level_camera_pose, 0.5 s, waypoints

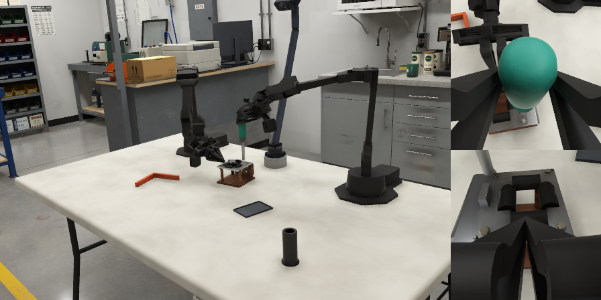R -47 548 1717, 71 47 -53, -60 0 -80, 0. L 41 389 1700, -52 63 58, 74 0 67, 34. Camera 632, -2 28 96, 100 6 0
R488637679571547447440500420000 L510597675448563558574500567034

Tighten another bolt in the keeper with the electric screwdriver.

L513598675449563559576500566024
